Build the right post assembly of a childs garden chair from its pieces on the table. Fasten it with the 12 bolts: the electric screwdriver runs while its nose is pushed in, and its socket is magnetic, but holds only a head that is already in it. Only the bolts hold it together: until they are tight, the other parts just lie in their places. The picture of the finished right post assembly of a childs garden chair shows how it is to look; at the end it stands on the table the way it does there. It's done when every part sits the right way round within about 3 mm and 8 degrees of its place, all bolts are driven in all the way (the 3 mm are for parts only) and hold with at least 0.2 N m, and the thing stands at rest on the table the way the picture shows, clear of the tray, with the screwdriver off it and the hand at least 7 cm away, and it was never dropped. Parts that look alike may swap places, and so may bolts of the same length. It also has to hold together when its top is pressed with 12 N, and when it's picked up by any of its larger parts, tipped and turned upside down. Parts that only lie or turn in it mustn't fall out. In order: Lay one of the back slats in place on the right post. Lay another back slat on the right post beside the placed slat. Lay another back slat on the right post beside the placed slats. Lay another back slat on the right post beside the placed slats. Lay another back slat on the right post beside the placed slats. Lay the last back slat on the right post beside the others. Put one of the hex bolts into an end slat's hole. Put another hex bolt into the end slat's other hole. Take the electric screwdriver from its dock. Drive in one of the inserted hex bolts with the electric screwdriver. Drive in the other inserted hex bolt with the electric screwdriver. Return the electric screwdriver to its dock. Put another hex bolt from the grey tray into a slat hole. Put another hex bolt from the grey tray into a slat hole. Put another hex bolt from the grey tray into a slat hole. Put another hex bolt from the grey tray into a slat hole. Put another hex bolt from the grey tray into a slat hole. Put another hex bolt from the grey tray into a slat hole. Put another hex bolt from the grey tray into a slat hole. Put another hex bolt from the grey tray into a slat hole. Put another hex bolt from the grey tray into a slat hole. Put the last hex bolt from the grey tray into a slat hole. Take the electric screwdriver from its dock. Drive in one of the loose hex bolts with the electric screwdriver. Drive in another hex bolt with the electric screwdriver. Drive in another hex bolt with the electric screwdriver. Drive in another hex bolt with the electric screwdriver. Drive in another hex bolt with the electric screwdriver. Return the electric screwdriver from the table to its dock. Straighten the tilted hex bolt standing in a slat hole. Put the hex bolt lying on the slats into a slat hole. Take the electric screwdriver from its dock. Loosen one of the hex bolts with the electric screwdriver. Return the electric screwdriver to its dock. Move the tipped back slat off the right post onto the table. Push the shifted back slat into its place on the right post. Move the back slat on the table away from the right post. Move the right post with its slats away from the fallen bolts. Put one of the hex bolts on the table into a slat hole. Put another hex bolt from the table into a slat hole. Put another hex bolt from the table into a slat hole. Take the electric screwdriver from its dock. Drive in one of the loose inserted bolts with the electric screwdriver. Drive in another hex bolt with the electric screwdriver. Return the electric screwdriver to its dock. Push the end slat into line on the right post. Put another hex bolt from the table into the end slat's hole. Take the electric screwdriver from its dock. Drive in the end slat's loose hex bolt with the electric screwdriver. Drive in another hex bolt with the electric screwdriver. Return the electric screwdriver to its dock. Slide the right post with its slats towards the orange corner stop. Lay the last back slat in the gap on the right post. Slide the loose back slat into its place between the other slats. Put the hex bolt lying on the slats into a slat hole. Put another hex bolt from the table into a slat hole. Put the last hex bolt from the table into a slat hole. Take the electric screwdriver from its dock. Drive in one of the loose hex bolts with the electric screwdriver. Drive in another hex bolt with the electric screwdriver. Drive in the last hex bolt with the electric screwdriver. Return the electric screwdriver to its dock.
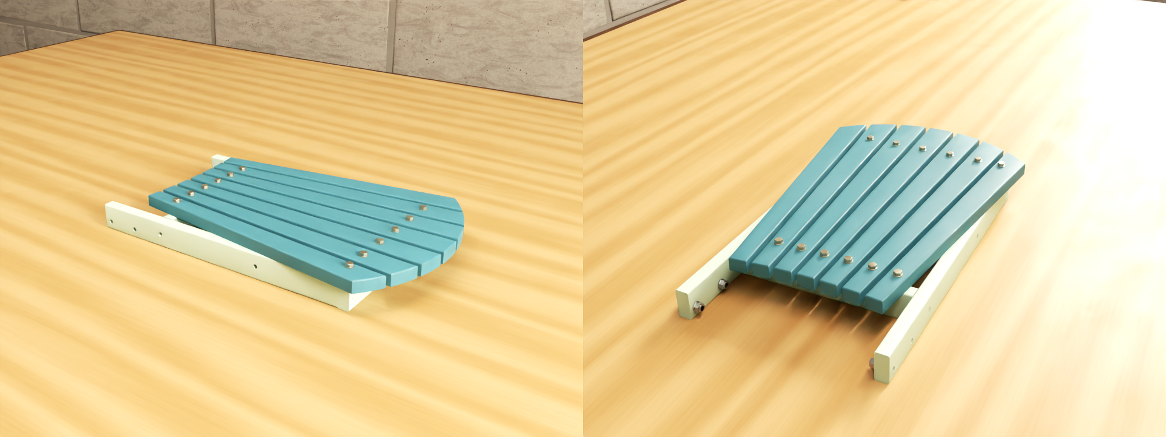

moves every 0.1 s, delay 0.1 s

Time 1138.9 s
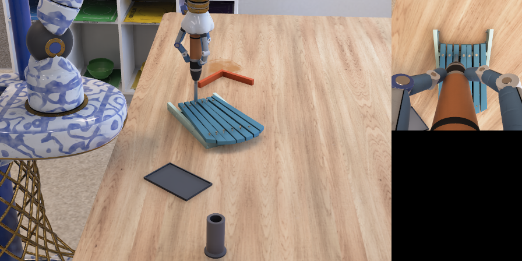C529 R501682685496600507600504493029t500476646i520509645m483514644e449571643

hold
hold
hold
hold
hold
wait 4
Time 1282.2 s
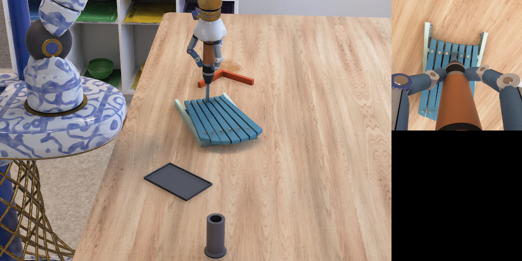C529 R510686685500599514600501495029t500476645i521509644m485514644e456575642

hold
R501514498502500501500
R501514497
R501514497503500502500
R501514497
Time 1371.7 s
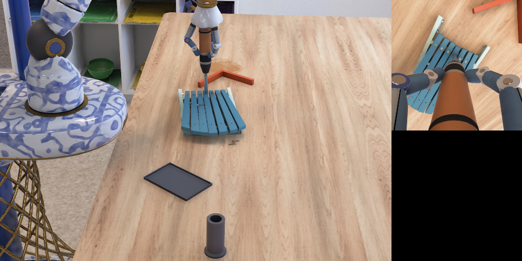C529 R509683702500600508600499508029t500473645i518510643m482509642e457578649

hold
hold
Ri485489491
Rm519490489
hold
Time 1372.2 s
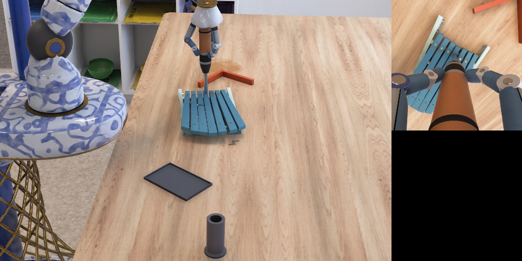C529 R509683702500600508600499508029t500473645i518510643m482509642e457578649

hold
hold
hold
hold
hold
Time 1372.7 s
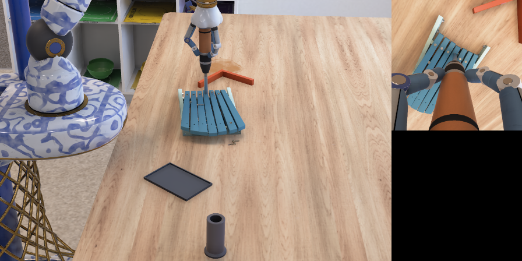C529 R509683702500600508600499508029t500473645i518510643m482509642e457578649

Rt499518493
Rt499518493
hold
Rt499518492
Rt499518492
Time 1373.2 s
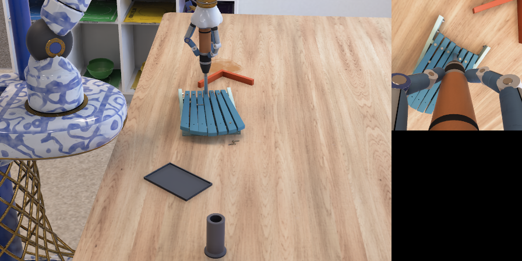C529 R509683702500600508600499508029t500474645i518510643m482509642e457578649

Rt499518492
Rt499518492
Rt499518492
Rt499518492
Rt499518492
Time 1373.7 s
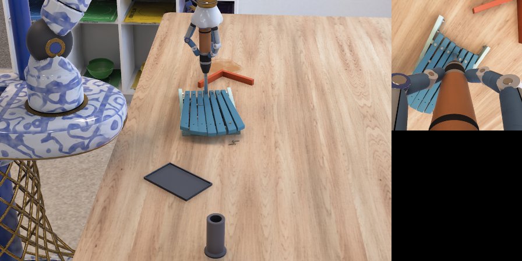C529 R509683702500600508600499508029t500473645i518510643m482509642e457578649

Rt499518492
Rt499518492
Rt499518492
Rt499518492
Rt499518492m519489488
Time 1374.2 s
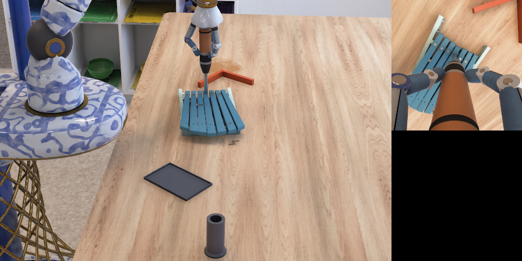C529 R509683702500600508600499508029t500474645i518510643m482510642e457578649

Rt499518492
R500500500t499518492
R500500500t499518492
R499500499t499518492
R499500499t499518492
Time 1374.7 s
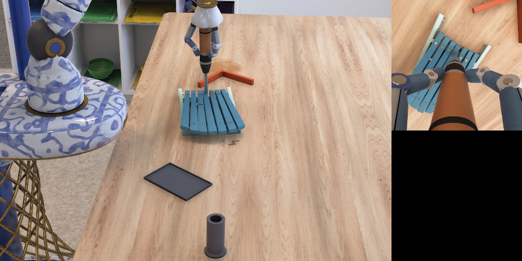C529 R509683701500600508600499508029t500474645i519510643m482510642e457578649

Rt499518492
Rt499517492
Rt499517492
Rt499517492
Rt499517492m517489489
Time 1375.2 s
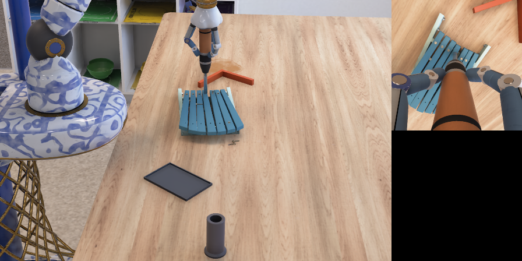C529 R508683701500600508600499508029t500474644i520510644m483509642e457578649

Rt499517492
Rt499517492
Rt499517492
Rt499517492i483489490
Rt499517492
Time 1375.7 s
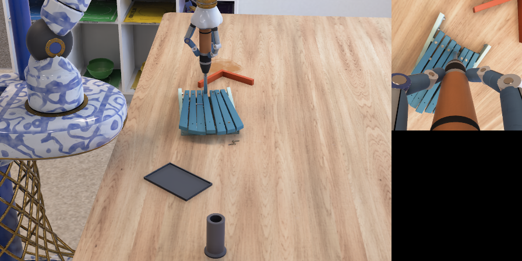C529 R509683701500600508600499508029t500474644i520510644m483509642e457578649

Rt499517492
Rt499517493
Rt499517493
Rt499517493
Rt499517493
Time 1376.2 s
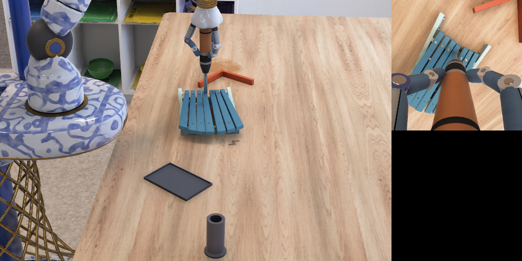C529 R509683701500600508600499508029t500474644i519511643m482509642e457578649

Rt499517492m517490490
Rt499517492i483487490
Rt499517492
Rt499517492m517491490
Rt499517493
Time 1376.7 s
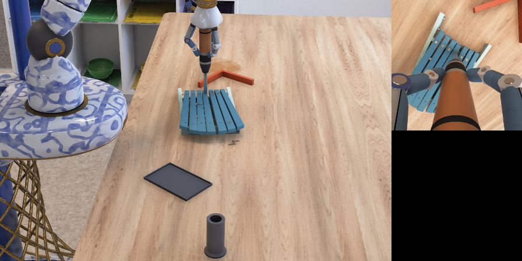C529 R509683701500600508600499508029t500474645i520511644m484509641e457578649

Rt499517493i482488490
Rt499517492
Rt499517492i482487489m516491491
Rt499517492
Rt499517492
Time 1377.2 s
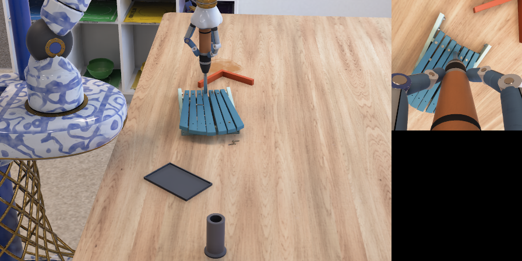C529 R508683701500600508600499508029t500474645i520511644m484509641e457578649

Rt499517492
Rt499517492
Rt499517492
Rt499517492i481487489
Rt499517492
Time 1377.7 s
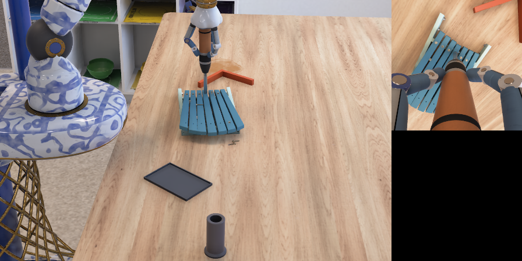C529 R508683701500600508600499508029t500474645i520511644m484509641e457578649

Rt499517492
Rt499517492
Rt499517492
Rt499517492
Rm515492492
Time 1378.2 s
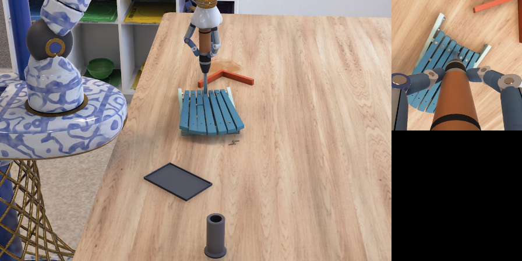C529 R508683701500600508600499508029t500474645i520511644m484509641e457578649

hold
Rt499517492
Rt499517492i481487488
Rt499517492
Rt499517493m516492491
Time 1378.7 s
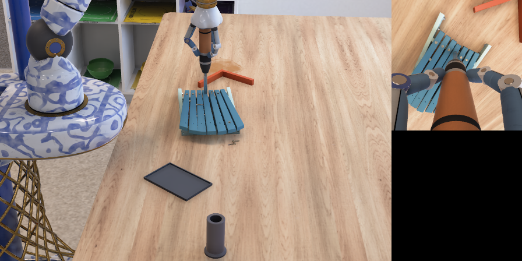C529 R509683701500600508600499508029t500474644i519512644m483509642e457578649

Rt499516493i481485488
Rt499517493i482486489
Rt499517493m516491491
Rt499517492i483486489
Rt499517492
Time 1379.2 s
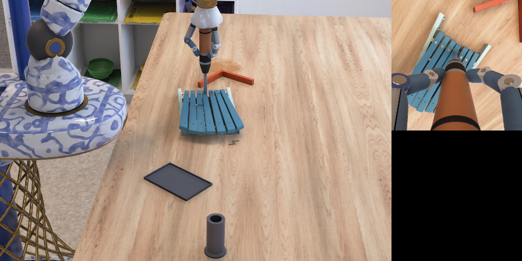C529 R509683701500600508600499508029t500474645i519511644m483510642e457578649

Rt499517492
Rt499517492
Rt499518492
Rt499518492
Rt499517492
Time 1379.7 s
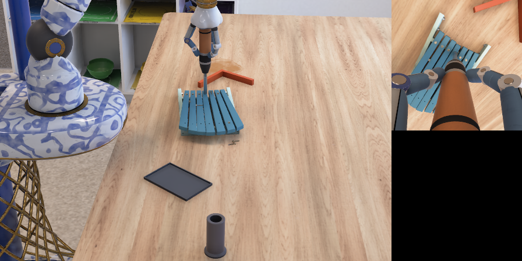C529 R509683701500600508600499508029t500474645i519511643m483510642e457578649

Rt499517492
Rt499518492
Rt499518492i483487490
Rt499518492
Rt499518492
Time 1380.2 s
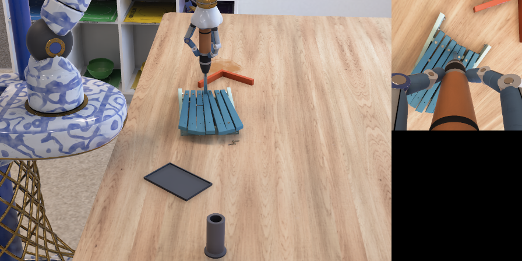C529 R509683701500600508600499508029t500474645i519511643m483510642e457578649

Rt499518492
Rt499518492
Rt499517492
Rt499518492m516490490
Rt499518492
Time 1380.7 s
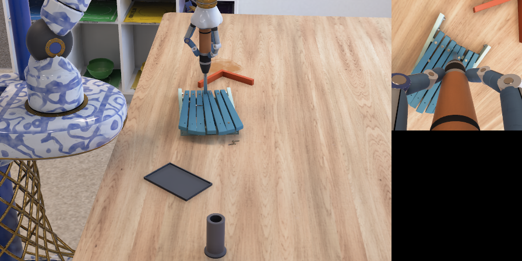C529 R509683701500600508600499508029t500474644i519510643m484510642e457578649

Rt499518492
Rt499518492
Rt499518492
Rt499518492
Rt499518492
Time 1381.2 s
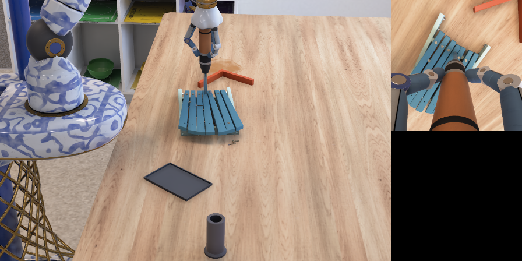C529 R508683701500600508600499508029t500474645i519510643m483510642e457578649

Rt499518492
Rt499518492m516490490
Rt499518492
Rt499518492
Rt499518492
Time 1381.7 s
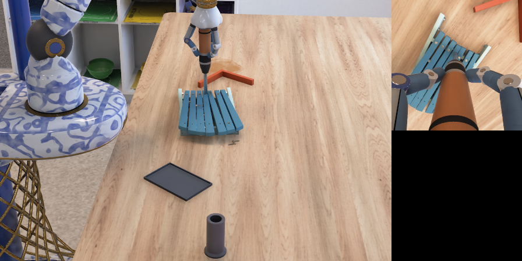C529 R509683701500600508600499508029t500474645i519511644m483509642e457578649

Rt499517492
Rt499517492
Rt499518492
Rt499518492
Rt499517492
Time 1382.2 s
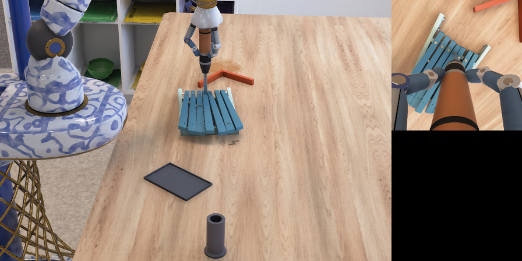C529 R509683701500600508600499508029t500474644i519511644m483509642e457578649

Rt499517492
Rt499517492
Rt499518492
Rt499518492
Rt499518492
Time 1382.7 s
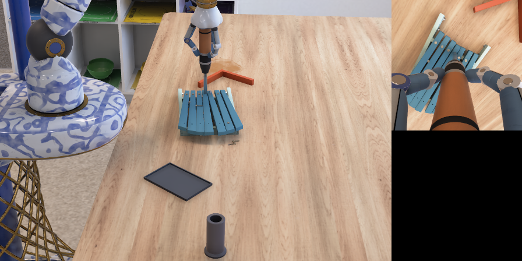C529 R509683701500600508600499508029t500474644i518511643m482509642e457578649

Rt499517493
Rt499517493
Rt499517493
Rt499518492
Rt499518492i484488490
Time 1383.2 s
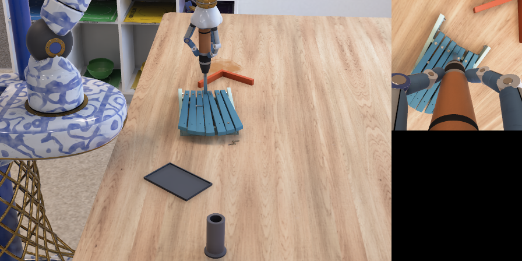C529 R508683701500600508600499508029t500473645i518510643m482509642e457578649

Rt499518492
Rt499518492
Rt499518492
Rt499518492i485488490m517489490
Rt499518492
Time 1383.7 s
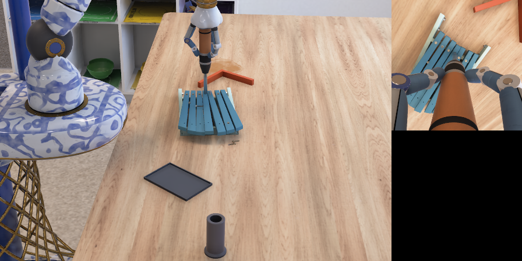C529 R509683701500600508600499508029t500473645i518510643m482509642e457578649

Rt499518492
Rt499518492
Rt499518492m518490490
Rt499518492
Rt499518492
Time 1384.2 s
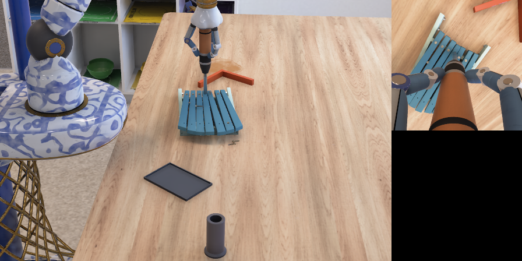C529 R509683701500600508600499508029t500473645i518510643m482509642e457578649

Rt499518492
Rt499518492
Rt499518492i486488491
Rt499518492
Rt499518492
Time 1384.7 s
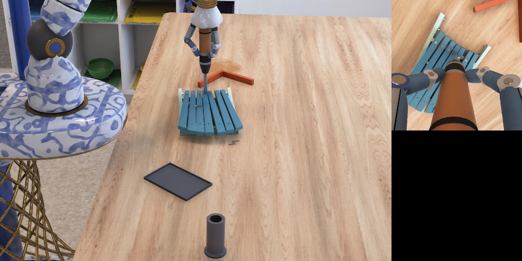C529 R508683701500600508600499508029t500473645i519510643m482509642e457578649

Rt499518492
Rt499518492
Rt499518492
Rt499518492
Rt499518492
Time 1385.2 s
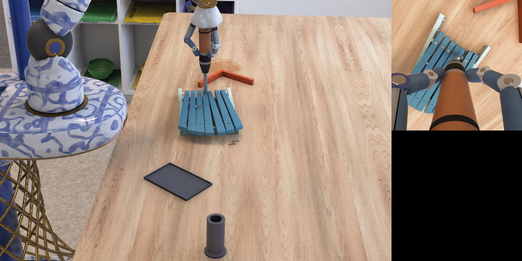C529 R508683701500600508600499508029t500473645i519510643m483509642e457578649

Rt499518492
Rt499518492
Rt499518492
Rt499518492
Rt499518492m517489489
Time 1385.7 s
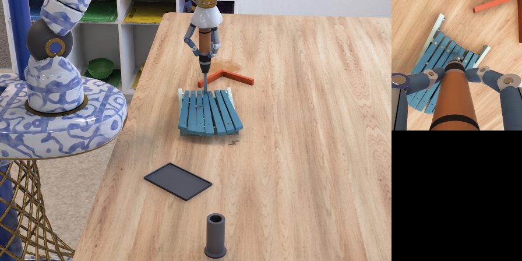C529 R508683701500600508600499508029t500473645i519510643m483509642e457578649

Rt499518492
Rt499518492
Rt499518492i484489491
Rt499518492
Rt499518492
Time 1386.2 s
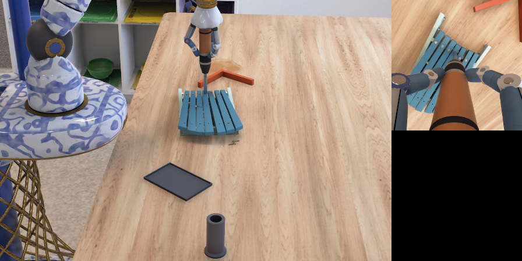C529 R509683701500600508600499508029t500473645i519510643m483509642e457578649

Rt499518492
Rt499518492
Rt499518492
Rt499518492
Rt499518492
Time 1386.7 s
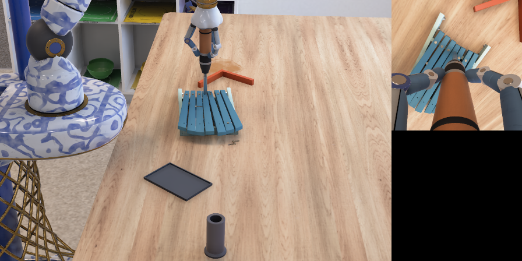C529 R509683701500600508600499508029t500474644i519511643m483509642e457578649

Rt499518492i485488491
Rt499517492m518489489
Rt499517492
Rt499517493
Rt499518493
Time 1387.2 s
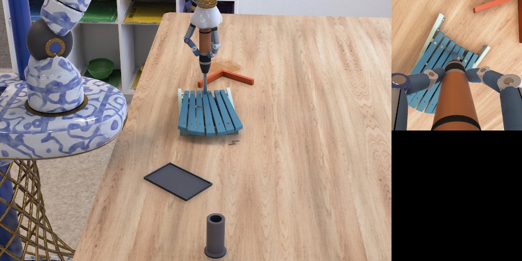C529 R508683701500600508600499508029t500474644i519511644m483509642e457578649

Rt499518492
Rt499518492
Rt499518492
Rt499518492
Rt499518492
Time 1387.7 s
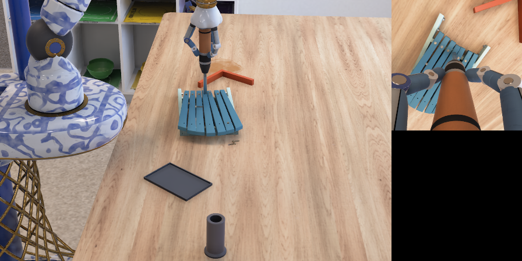C529 R508683701500600508600499508029t500474645i519510644m483509642e457578649

Rt499518492m517490490
Rt499518492
Rt499518492
Rt499518492
Rt499517492m518490489
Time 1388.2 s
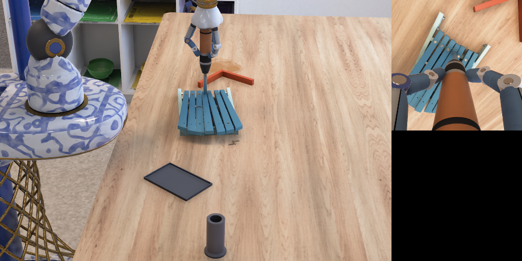C529 R509683701500600508600499508029t500474645i519511644m483509642e457578649

Rt499517492
Rt499518492
Rt499517492
Rt499517492
Rt499517492
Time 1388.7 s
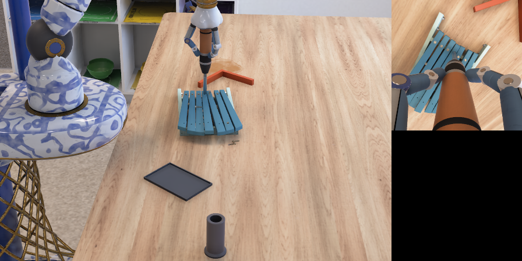C529 R509683701500600508600499508029t500474644i519511644m483509642e457578649

Rt499517492
Rt499517492
Rt499517492
Rt499517492i483488490
Rt499517493
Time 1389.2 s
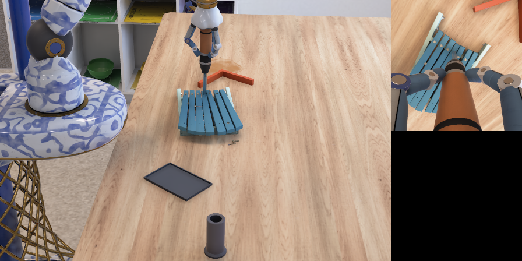C529 R509683701500600508600499508029t500474644i520511644m483510642e457578649

Rt499517493
Rt499517493
Rt499517492
Rt499517492i483489490
Rt499517492
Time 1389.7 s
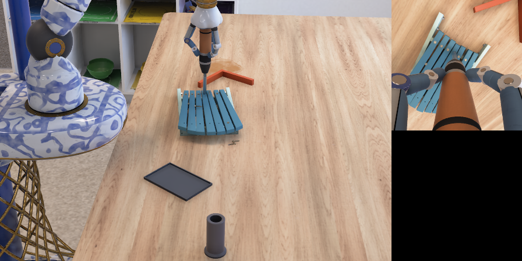C529 R509683701500600508600499508029t500474644i520511644m483510642e457578649

Rt499517492
Rt499517492m517489490
Rt499517492
Rt499517493
Rt499517493
